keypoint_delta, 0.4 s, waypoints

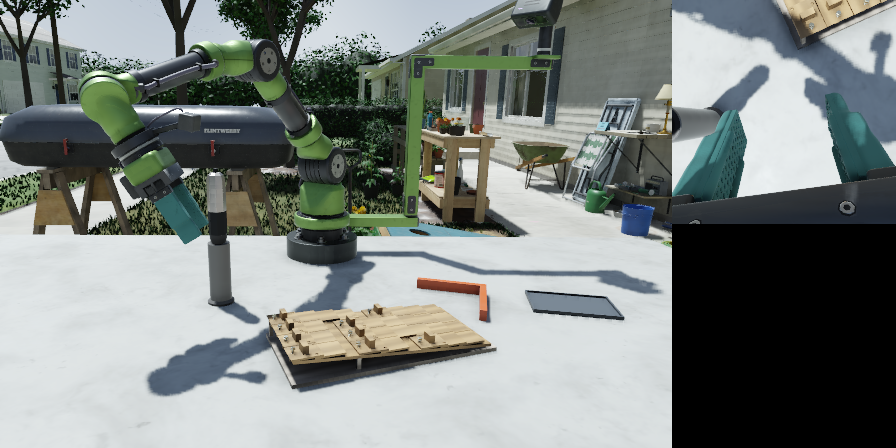R -213 186 727, 51 86 5, 11 0 -99, 60. Camera 359, 0 24 97, 100 -1 0

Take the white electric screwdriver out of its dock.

R408489634578450461538451462
